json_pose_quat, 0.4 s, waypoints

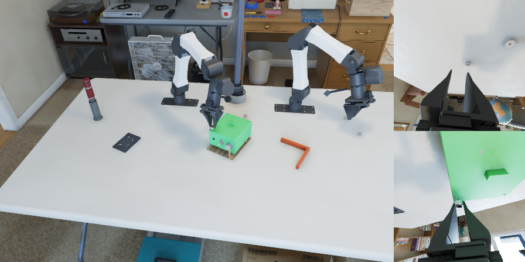R 390 -71 122, 48 -12 -87, 27 96 2, 17. L 223 521 94, 32 27 -91, -79 60 -10, 32. Camera 1448 96 979, -75 -17 -64, -18 98 -5
{"right": {"position": [0.390, -0.071, 0.122], "rotation": [0.257, 0.133, 0.957, -0.027], "gripper": 0.017}, "left": {"position": [0.223, 0.521, 0.094], "rotation": [0.209, -0.445, 0.869, 0.047], "gripper": 0.032}}

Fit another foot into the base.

{"right": {"gripper": 0.016}, "left": {"position": [0.132, 0.542, 0.057], "rotation": [0.051, -0.497, 0.866, 0.039]}}
